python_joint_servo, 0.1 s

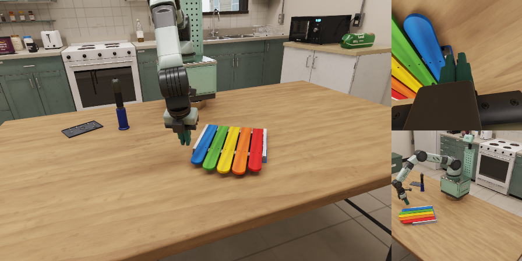R joints 22 66 10 73 -5 61 19, 502 -159 69, -29 18 -94, -53 -85 1, 6. Camera 1168 -337 431, -86 28 -43, 32 95 -4
arm.servo_j([0.386, 1.154, 0.173, 1.269, -0.085, 1.065, 0.328])
arm.gripper.move(0.006)

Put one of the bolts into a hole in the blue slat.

arm.servo_j([0.345, 1.152, 0.181, 1.303, -0.055, 1.024, 0.388])
arm.gripper.move(0.000)
